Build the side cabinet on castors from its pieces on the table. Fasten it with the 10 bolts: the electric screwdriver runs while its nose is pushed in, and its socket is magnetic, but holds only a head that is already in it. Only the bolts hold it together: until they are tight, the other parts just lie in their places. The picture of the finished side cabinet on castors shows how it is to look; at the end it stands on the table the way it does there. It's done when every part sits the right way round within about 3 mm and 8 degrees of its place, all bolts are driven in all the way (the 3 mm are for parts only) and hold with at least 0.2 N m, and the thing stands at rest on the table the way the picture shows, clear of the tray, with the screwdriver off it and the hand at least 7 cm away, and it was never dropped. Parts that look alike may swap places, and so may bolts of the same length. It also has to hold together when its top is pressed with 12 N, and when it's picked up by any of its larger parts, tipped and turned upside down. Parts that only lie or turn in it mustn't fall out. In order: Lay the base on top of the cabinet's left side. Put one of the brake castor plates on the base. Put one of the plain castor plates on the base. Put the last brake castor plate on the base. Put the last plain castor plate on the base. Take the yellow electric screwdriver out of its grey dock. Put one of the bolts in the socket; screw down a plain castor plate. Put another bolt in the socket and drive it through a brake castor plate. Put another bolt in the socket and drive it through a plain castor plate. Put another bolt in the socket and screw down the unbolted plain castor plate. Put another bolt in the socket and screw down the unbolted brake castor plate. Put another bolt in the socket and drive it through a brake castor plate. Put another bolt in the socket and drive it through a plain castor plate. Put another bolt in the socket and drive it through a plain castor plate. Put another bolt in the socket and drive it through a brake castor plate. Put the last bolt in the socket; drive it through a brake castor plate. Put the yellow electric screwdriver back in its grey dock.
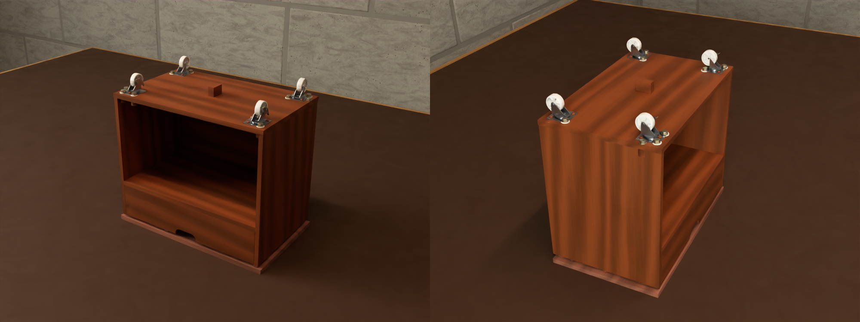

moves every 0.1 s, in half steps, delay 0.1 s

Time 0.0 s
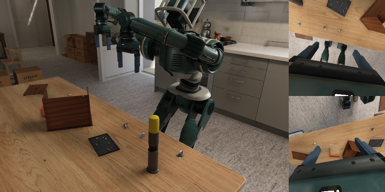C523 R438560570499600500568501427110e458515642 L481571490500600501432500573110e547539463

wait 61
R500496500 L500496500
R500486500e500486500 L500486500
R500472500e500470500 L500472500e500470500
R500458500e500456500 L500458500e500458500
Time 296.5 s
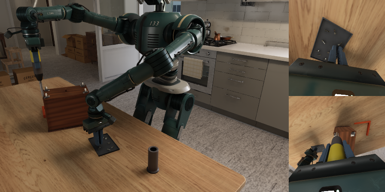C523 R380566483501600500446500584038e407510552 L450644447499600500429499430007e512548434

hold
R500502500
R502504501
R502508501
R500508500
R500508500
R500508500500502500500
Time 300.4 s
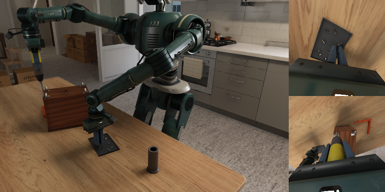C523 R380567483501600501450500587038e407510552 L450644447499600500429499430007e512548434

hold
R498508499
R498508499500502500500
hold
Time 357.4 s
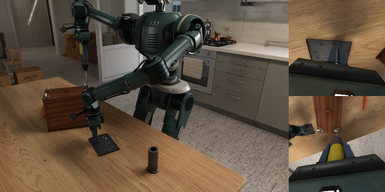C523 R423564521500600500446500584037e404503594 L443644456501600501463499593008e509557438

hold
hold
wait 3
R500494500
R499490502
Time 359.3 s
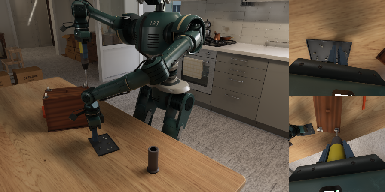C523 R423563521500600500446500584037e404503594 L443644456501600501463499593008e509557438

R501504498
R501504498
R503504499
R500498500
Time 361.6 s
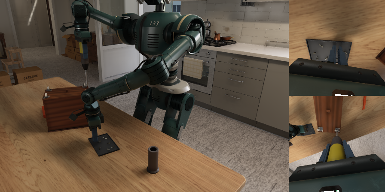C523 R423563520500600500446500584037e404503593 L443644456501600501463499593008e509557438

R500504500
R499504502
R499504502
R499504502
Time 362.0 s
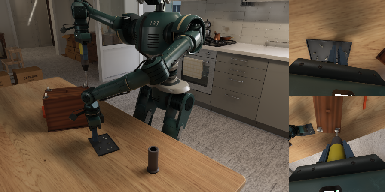C523 R423565520500600500446500584037e404504593 L443644456501600501463499593008e509557438

R500504500
R500504500
R500504500
R500498500
hold
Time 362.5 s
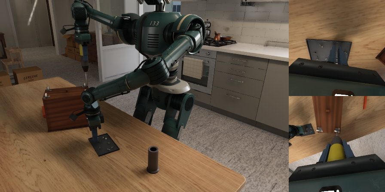C523 R423566521500600500446500584037e404504593 L443644456501600501463499593008e509557438

hold
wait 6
R501496498
hold
R501496503
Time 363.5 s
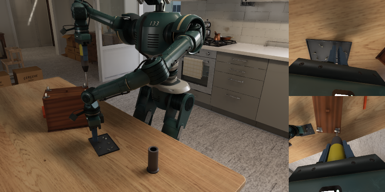C523 R423566520500600500446500584037e404504593 L443644456501600501463499593008e509557438

hold
R498498499
hold
hold
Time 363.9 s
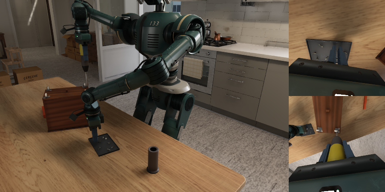C523 R423566521500600500446500584037e404504593 L443644456501600501463499593008e509557438

R500498500
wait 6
R500502500499500502500
R499506502
R499508502
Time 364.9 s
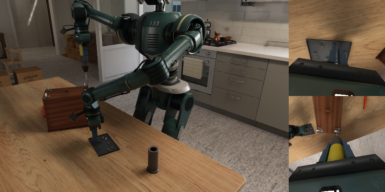C523 R423566520500600500446500584037e404504593 L443644456501600501463499593008e509557438

R500508500
hold
hold
R497506501
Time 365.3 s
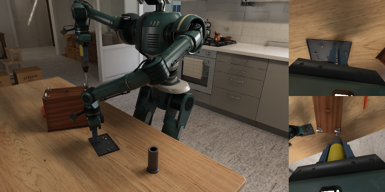C523 R423567520500600499446500584037e404505593 L443644456501600501463499593008e509557438

R497506501500502500500
hold
R500504500
R500506500
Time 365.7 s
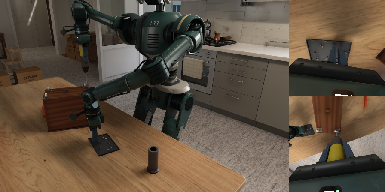C523 R423567521500600499447501585037e404505593 L443644456501600501463499593008e509557438

hold
hold
R500506500499502502500
hold
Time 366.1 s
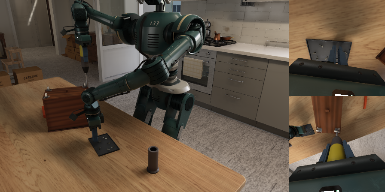C523 R423567521500600500447500585037e403505593 L443644456501600501463499593008e509557438

hold
R500500500500500500500
hold
hold
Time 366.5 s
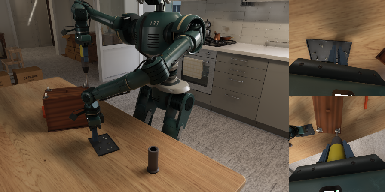C523 R423567521500600498447501585037e404505594 L443644456501600501463499593008e509557438

hold
hold
R498500499
hold
R501502498
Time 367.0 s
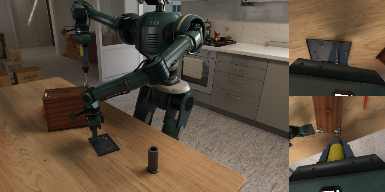C523 R423567521500600499447501585037e404505594 L443644456501600501463499593008e509557438

hold
hold
hold
hold
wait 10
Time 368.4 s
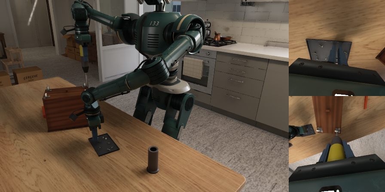C523 R423567520500600499447501585037e404505594 L443644456501600501463499593008e509557438

hold
hold
hold
hold
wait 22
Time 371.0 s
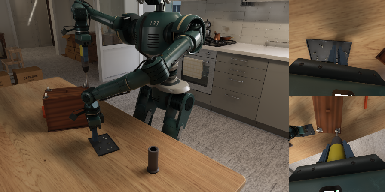C523 R423567521500600498447501585037e404505594 L443644456501600501463499593008e509557438

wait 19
R498504499
R498506499
hold
R501504498502502501500
R501506498
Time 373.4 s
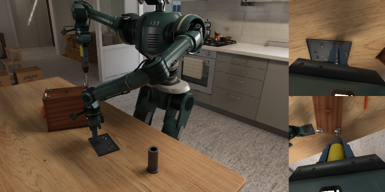C523 R423567521500600498446502584037e403505594 L443644456501600501463499593008e509557438

R500498500500500500500
hold
R498500499
hold
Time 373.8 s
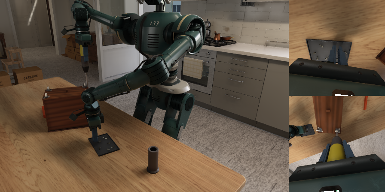C523 R423567521499600499446501584037e404505594 L444644456501600501463499593008e509557438

hold
hold
hold
hold
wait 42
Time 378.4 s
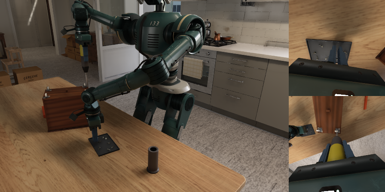C523 R423567521499600499446501584037e404505594 L443644456501600501463499593008e509557438

hold
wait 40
L500496500
L500482500
L501470504504494501500
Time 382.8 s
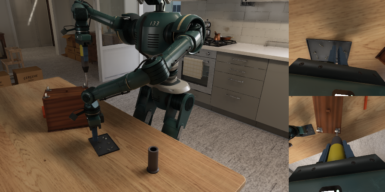C523 R423567521499600498446501584037e404505594 L444644456501600501463499593008e509557438

L500462519515478507500
L499458535523464512500
L499462554534452513500
L500468570540446511500
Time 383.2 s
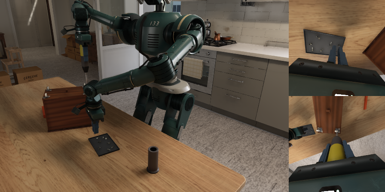C523 R423567521499600498446501584037e404505594 L443635461493599513446485583008e514555434

L499474578546446509500
L499478580546446507500
L505480580550448502500
L507478580551450498500
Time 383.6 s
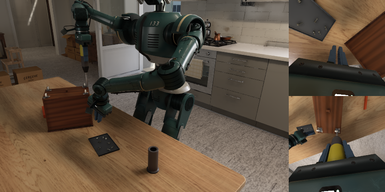C523 R423567521499600498446501584037e404505594 L444629478476589539420459545008e523560431

L504476582554452495500
L500476582555456493500
L501476580556460489500
L505476580559462486500
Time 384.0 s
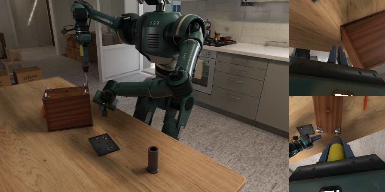C523 R423567521499600498446501584037e404505594 L444624497462570560411455496008e531568432

L505478580562466485500
L505478580563470483500
L506478578561474480500
L504478569554480482500
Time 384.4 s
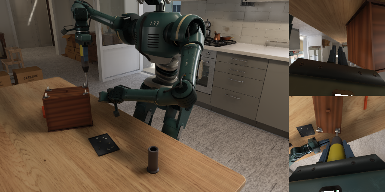C523 R423567521499600498446501584037e404505594 L446619514452543576412479457008e537579438

L502482551542486487500
L500488532527492490500
L499494515512498496500
hold
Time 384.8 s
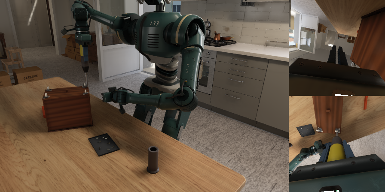C523 R423567521499600498446501584037e404505594 L446615524448527581416501446008e540588445

L500502500
hold
hold
hold
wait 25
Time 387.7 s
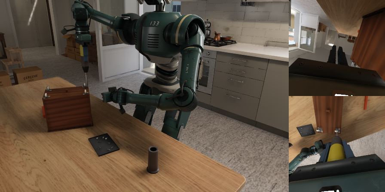C523 R423567521499600498446501584037e404505594 L446615525448526581416501446008e540589446

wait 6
R500500500
R499500502
R501500503
hold
hold
hold
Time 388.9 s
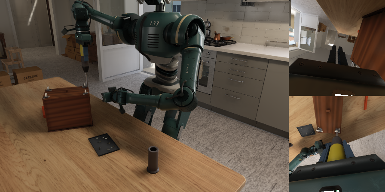C523 R423567521499600498446502584037e404505594 L446615525448526581416501446008e540589446

hold
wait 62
R500502500
R500506500
hold
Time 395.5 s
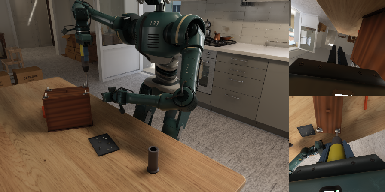C523 R423567521499600497446502584037e404505595 L446615525448526581416501446008e540589446

R500506500
R500506500
hold
R500506500503504497500
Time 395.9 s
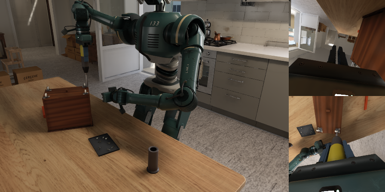C523 R423567521499600497446502584037e404505594 L446615525448526581416501446008e540589446

R500498500500500500500
hold
hold
hold
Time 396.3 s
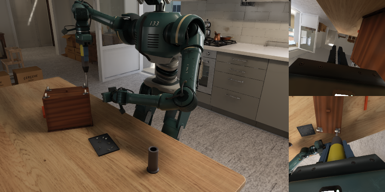C523 R423567521499600497445501584037e404505594 L446615525448526581416501446008e540589446

hold
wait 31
R498498499
R498496499
R498496499500496500500
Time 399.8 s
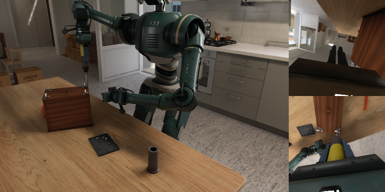C523 R423567521499600497445502584037e404505595 L446615525448526581416501446008e540589446

R499494497500492500500
R499492497
R499490497
R500488500
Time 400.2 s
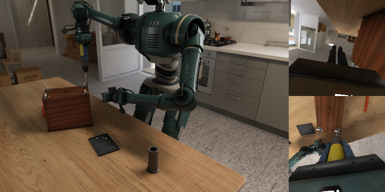C523 R423566521499600497442502582037e404505595 L446615524448526581416501446008e540589446

R502484501
R501486503
R503490503
hold
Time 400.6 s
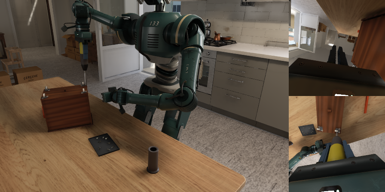C523 R423564520497600495442502582037e404505595 L446615524448526581416501446008e540589446

R503496503
hold
R503496503506500496500
hold
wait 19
